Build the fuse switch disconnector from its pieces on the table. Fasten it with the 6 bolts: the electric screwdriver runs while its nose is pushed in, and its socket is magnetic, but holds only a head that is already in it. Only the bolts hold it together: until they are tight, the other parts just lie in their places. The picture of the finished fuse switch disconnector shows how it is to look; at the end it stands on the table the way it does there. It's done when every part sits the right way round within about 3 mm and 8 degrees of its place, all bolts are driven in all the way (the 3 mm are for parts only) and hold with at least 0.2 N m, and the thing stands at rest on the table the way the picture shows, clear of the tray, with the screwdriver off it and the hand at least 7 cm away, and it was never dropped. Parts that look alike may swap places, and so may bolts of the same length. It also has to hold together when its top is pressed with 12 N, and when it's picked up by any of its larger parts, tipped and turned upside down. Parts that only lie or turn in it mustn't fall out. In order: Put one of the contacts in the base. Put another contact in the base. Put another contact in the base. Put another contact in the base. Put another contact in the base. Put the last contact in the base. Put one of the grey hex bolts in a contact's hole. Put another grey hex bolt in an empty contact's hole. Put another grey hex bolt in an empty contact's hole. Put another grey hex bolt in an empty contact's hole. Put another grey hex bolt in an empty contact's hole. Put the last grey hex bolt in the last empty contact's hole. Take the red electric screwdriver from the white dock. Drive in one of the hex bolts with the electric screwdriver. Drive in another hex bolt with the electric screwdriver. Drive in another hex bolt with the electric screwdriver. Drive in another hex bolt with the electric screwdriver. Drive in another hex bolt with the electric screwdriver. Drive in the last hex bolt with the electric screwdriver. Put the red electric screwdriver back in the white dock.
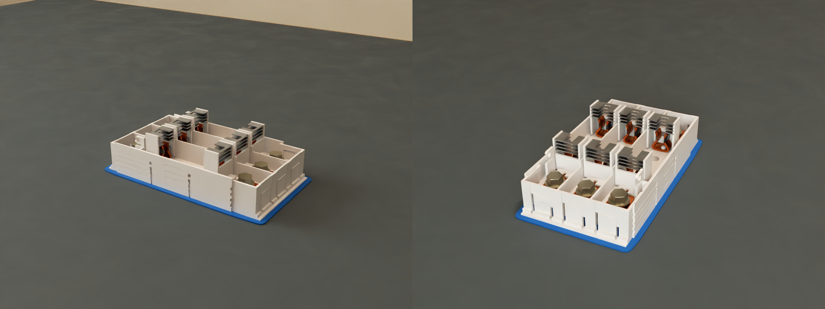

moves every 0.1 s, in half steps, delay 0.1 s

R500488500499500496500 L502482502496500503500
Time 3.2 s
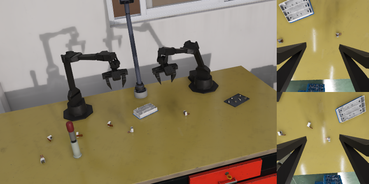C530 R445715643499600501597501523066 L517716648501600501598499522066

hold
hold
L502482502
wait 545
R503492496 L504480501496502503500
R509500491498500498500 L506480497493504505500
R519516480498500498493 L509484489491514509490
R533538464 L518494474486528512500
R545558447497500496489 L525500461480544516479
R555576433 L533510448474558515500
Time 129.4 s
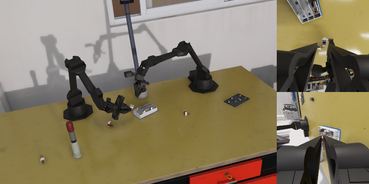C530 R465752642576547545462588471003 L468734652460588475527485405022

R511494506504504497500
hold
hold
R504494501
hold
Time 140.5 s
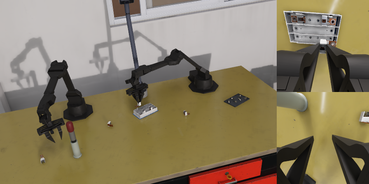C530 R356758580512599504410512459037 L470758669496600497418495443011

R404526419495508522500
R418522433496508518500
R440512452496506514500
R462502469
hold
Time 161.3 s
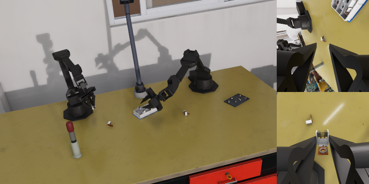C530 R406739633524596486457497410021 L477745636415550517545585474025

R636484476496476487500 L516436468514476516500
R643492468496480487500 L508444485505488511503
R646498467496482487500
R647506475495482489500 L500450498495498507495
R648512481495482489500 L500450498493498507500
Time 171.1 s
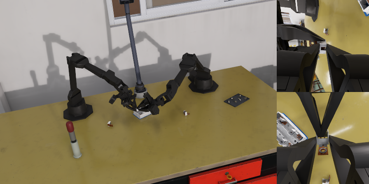C530 R470750631539592494490498401021 L470747631410543509542590496011

hold
R506486497
R506484497
R504474497497500496500
R501462496495500493500
R495448495495502493500
R491432495495502493505
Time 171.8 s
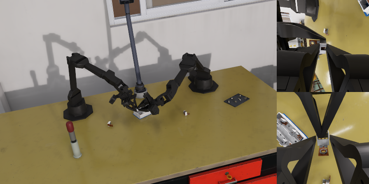C530 R470750631540592494490498401028 L470747631410543509542590496011

R479410493497504496500
R469388492496504497510 L496476499
R455368490497508504500 L495464505491502505500
R443362490499510508505 L494448511485508504500
R422390494502514516500 L490446531474518501500
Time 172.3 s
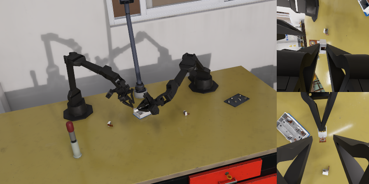C530 R465738631537593494488499401042 L470747631410543509542590496011

R406432496503518523500 L483444550462530495500
R391482498504520529500 L479440570449542491500
R389524498504522531500 L479442584441552488500
R397568501504518531500 L482448588437558486500
R411598498505516527500 L491456588438560484500
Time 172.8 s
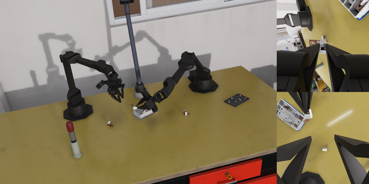C530 R447730631518598495476500403046 L468747640416552517546583468011

R430614499503512521500 L497464582440560484500
R444620499502510516500 L504468575439560486500
R451620504502508512500 L509474570441562486500
R457608508503506510500 L512478566443564487500
R465580507501504506500 L516478561443566487500
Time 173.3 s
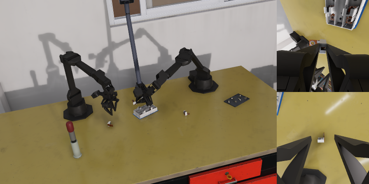C530 R433753631501600498468499405046 L468749656435571525531556423011

R475550505 L518478559445566487500
R486524500500502502500 L521474553447566487500
L524472550449568487500
L527472544449568485500
L527472540451568486500
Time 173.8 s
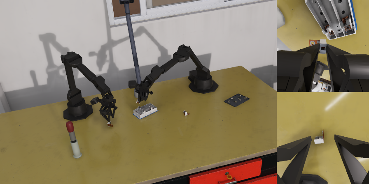C530 R428764633498600499467499406046 L471753668457587524493523403011

L528472534452568484500
L526474530454570484500
L527478526454570482500
L527480522456570482500
L524478517460564483500
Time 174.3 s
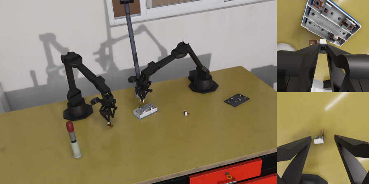C530 R428764633498600499467499406046 L477756675480597511448499415011

L521474513466556485500
L515470506473540490500
L510468503482526496500
L504466499488514502500
hold
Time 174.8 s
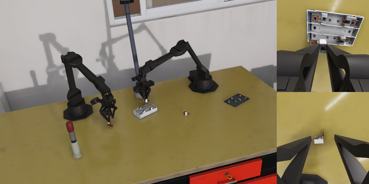C530 R428764633498600499467499406046 L481758678495600497420494441011

hold
hold
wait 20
L496472499497500506500
L496488499
L494500501497500504500
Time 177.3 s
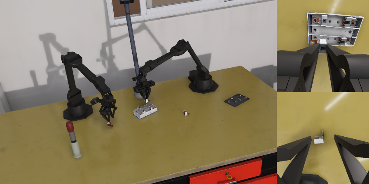C530 R428764633498600499467499406046 L482758677496600495418494443011

L494508501497502504500
L494514503
L493522505500502502500
L495524505
L496520503
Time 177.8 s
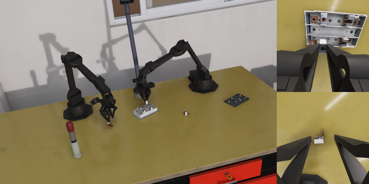C530 R428764633498600499467499406046 L481762678495600495418493443011

L496514501
L496510501
hold
L496500501
hold
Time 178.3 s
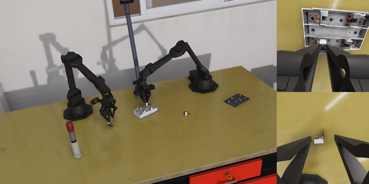C530 R428764633498600499467499406046 L481765678495600495418493443011

L496496501
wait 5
L496492499
L496494499
L498496498500498502500
L501498496
L501500496502498500500
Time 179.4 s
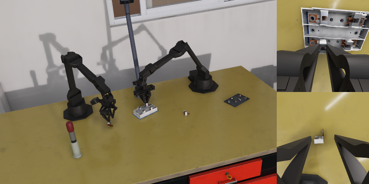C530 R428765633498600499467499406046 L481766678495600495418493443011

L501502494
L499500494500498502500
hold
L495492495
hold
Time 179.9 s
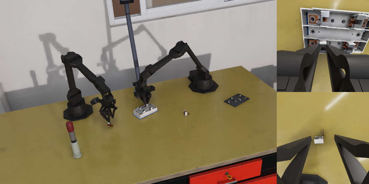C530 R428765633498600499467499406046 L481768677496600496418494443011

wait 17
L497490496
L495480495497500506500
L495468495497500508500
L493466495
L495468493
L497480494497500506500
L499494494497500504500
L499498496
L499498496
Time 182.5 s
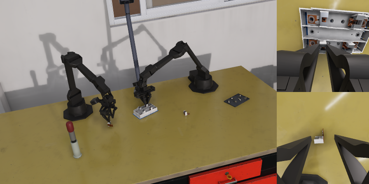C530 R428765633497600499467499406046 L481768677495600496418493443011

L501500496500500502500
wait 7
L499496496498500502500
L497490496497500504500
L495474493497500506500
L493466493495500507500
L499478496497500504500
L502490498498500500500
L503494496
L501496496
L501498496
hold
hold
L501498496500498502500
hold
hold
hold
hold
hold
hold
L499496496
L498494498
L500494500
L502496500502498500500
L504496501
L504498501502498498500
L504500501
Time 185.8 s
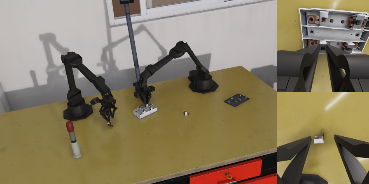C530 R427765633497600500467499406046 L481768677495600496418493443011

L502500500500498500500
hold
L500498500500498502500
L500498500
hold
hold
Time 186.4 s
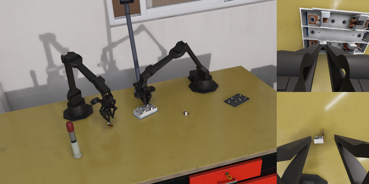C530 R427765633497600500467499406046 L482769677495600496419494442011

hold
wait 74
L500498500500500500514
L500498500500500500506
L500496500
hold
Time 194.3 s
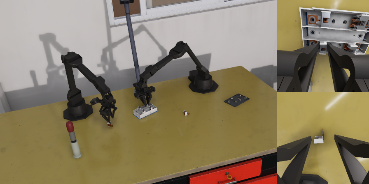C530 R427765633497600500467499406046 L482769677496600496419494442017

R503496496498500498503 L500490500
R502498498 L496474497497500504500
R500504498498500500484 L493456495497500508500
R500514500 L491440495
R502526500500500502478 L489424492494500511500
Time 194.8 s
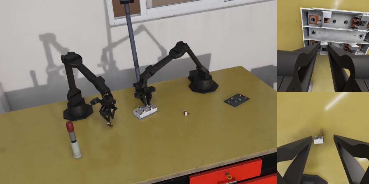C530 R427765633497600499467498406039 L482769678496600497419495442017

R504536501 L487404492
R506540501500498500492 L487394492
R504536501 L489402492
R504530501 L491418495
R502522500 L493436495
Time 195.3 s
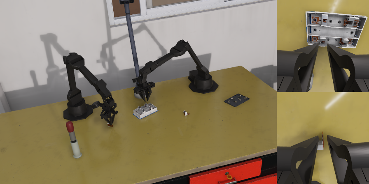C530 R427772633496600500467498406017 L482760677495600496419494442017

R502516500
R504510501
hold
hold
hold
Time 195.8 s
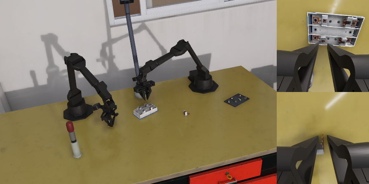C530 R428775633496600500467499406017 L482758677495600496419494442017

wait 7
R502498500500500500483
hold
hold
hold
hold
hold
hold
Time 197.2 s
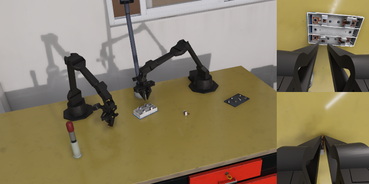C530 R427776633496600500467499406003 L482758677495600496419494442017

hold
R504494499498500498500
R509482495497500496500
R511468491495500493500
R513448492
R513432490
R511422489
R509424491
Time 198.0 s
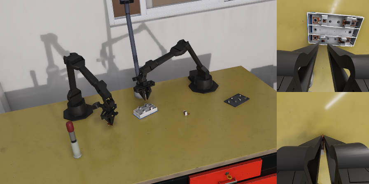C530 R428772633496600500467498406003 L482758677495600496419494442017

R509436493495500495500
R509450493
hold
hold
hold
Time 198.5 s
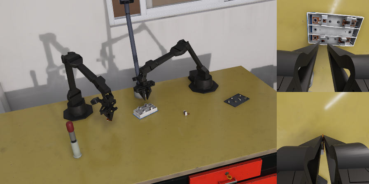C530 R428764632496600499467498406003 L482758677495600496419494442017

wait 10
L493460493495496509500
L495462491497492510500
L499456480496478516500
L501448464497464520504
R513484494499502494500 L507438446497446526500
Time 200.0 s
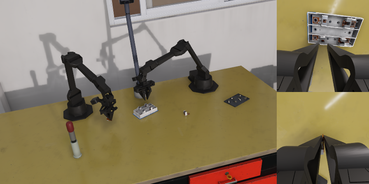C530 R428764632496600499467498406003 L482758677494600496421493439017

R519494496503504494500 L513430433498434530500
R544498504514512488500 L518426428500426534500
R573504512525518479500 L520422426500424534500
R609500518536526470500 L524420426502424534500
R637494520543532461500 L524418428501424536500
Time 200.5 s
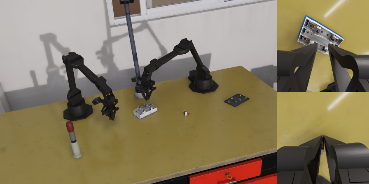C530 R432765634501600506462506408003 L485751665482598492458485410021

R655484518548536458500 L525416429503424537500
R662474513550536454500 L529414429503424539504
R663466505551536452500 L533414430505426539500
R660458497551536450500 L535412430505426539500
R657450486551538448500 L537416436505432537500
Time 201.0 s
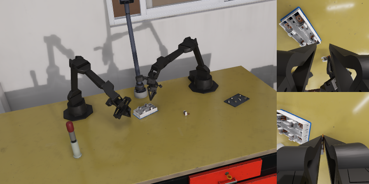C530 R461764638531589534450545426003 L490742651469594483515487402025

R656442478553538448500 L536420444504440535500
R645436471551534450500 L528430459500454528500
R630434463547532452500 L518440474497470522503
R599440465535524460500
R566452470524518471500 L503458496495494509495
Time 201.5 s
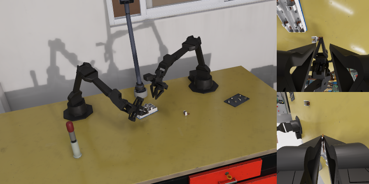C530 R490757635565558549456581461003 L497734640462589474554498416028

R539464481513510481500
L502460500495498507500
hold
R507480493
hold
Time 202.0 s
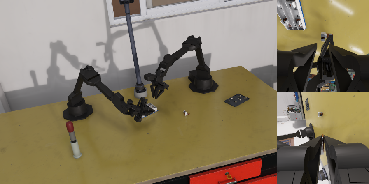C530 R498753632574545550463589474003 L497734639461588473556500417023

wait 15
L502466498
L501480496496500503500
L497494496497500504500
L493504495
L489516494499500504500
L485528492
L483534492
L483534492
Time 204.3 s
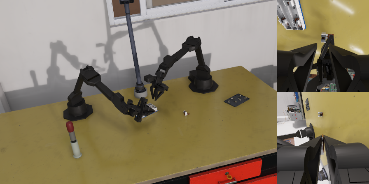C530 R498753632574545550463589474003 L496736639460588473556500417023

L485532492
L487524494
L488518496
L490510499
L490502499
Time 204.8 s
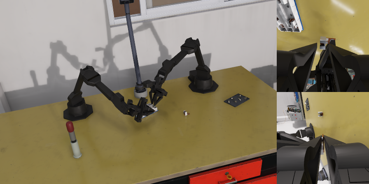C530 R498753632574545550463589474003 L494744637460588473556500417023

L490494497
L490488497497500504500
L491482495
hold
hold
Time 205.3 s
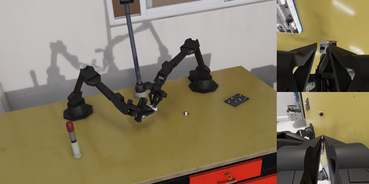C530 R498753632574545550463589474003 L493746637461588474556501417023

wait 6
L490480497496500503477
hold
hold
hold
hold
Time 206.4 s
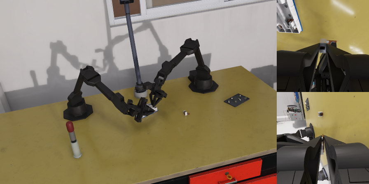C530 R498753632574545550464589474003 L493746637461588474557500418011

hold
hold
hold
hold
hold
hold
hold
R505480495
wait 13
R505480495499502496515
R505480495499502496507
L492480497
R503474496
R501464496499502494500
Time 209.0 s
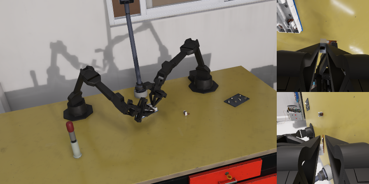C530 R498753632574545550464589474009 L493746637461588474556500417011

R493458493497502494500
R481454487
R461444475489498494500
R438436462479492493500
R413434454463486493500 L495480495496502503500
R392438449448478495500 L492482497496506501500
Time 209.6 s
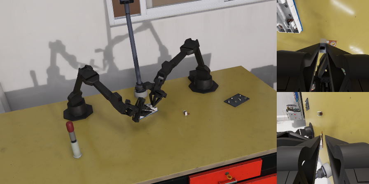C530 R493751630574546549464588471009 L493746637461588474556500417011

R375442451436470498500 L485486504493518495500
R365448454431466501500 L474490515492532487500
R358452457431464505500 L462496527488550480500
R354456461434464510500 L452500540487562476500
R353458467438464512500 L450502546486572472500
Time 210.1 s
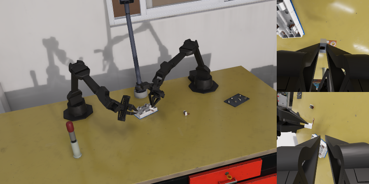C530 R469746620564565541474569432009 L491747639463590477543494410011

R353462469442464515500 L449502548488574472500
R354462473445464517500 L451502548488576472500
R354464475449464522500 L456502547489576474500
R351464480452464524500 L460502547489576474500
R351464484454464526500 L461502549491576475500
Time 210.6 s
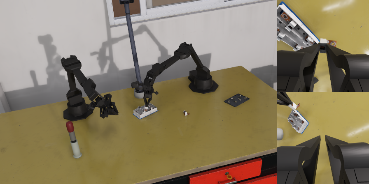C530 R440742614546585527490535407009 L482752649474596487488484402011

R348464490458464529500 L463502552491576475500
R349464494462466531500 L465502554493578475500
R351464499466466532500 L469500552495574477500
R350464503469468534500 L474498547496566481500
R358462508473470535500 L479494536496550487500
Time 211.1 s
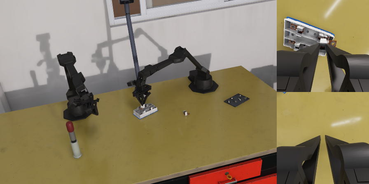C530 R410738612522597511512509401009 L476756660489599495435488425011

R369464511477474533500 L485490522497532492500
R399468513482480526500 L489486509496518497500
R430474511487488519500
R461482507
R481486506
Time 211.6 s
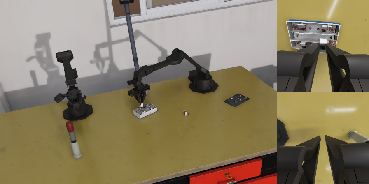C530 R387734613500600501529501404009 L474758665496600496418494443011

hold
hold
R496488501
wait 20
L496484497
L496488499498500502500
L496496501
L496504501494498499500
L496510501490498497500
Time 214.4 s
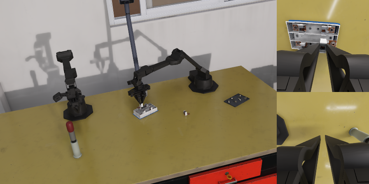C530 R385733614498600500530501404009 L474758665496600496418494443011

L496516501487498494500
L494520501485500494500
L496520501485500494500
L496516499487500494500
L496510499
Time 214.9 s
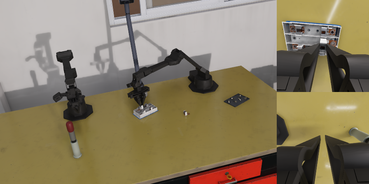C530 R385733614498600500530501404009 L473762665500599489419494442011

L498504498494500497500
hold
L498496498
L496492499
hold
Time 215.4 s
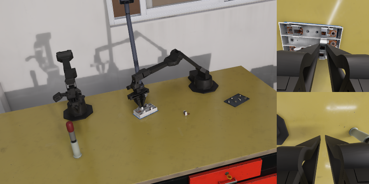C530 R385733614498600500530501404009 L473765665503599485419494442011

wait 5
L496488501
L491478505497502506500
L487464510497502510500
L484460512498504512500
L484460512500504512500
L484462512502504512500
